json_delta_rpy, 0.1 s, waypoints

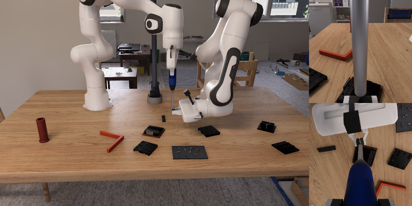R 411 69 320, -1 1 -100, 98 -17 -1, 35. L 410 82 116, 0 -100 -7, -100 0 0, 2. Camera 1541 -49 631, -92 3 -38, 3 100 0

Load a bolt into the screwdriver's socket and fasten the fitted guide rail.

{"right": {"position": {"x": -0.2, "y": 0.7, "z": 0.9}, "rotation": {"roll": 0.0, "pitch": -0.2, "yaw": 0.1}, "grip": 0.00}, "left": {"position": {"x": -0.4, "y": 0.5, "z": -0.4}, "grip": 0.06}}
